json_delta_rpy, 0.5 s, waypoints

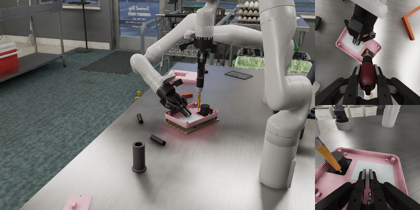R 418 26 48, -80 29 -52, 34 94 0, 8. L 371 -26 215, 1 -2 -100, 12 -99 2, 29. Camera 152 1186 579, 29 -87 -39, -95 -32 0

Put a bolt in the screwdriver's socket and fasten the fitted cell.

{"right": {"position": {"x": -0.3, "y": -0.6, "z": -3.4}, "rotation": {"roll": -0.2, "pitch": -0.2, "yaw": 0.0}, "grip": 0.10}, "left": {"position": {"x": -0.5, "y": 0.5, "z": -9.8}, "grip": 0.00}}
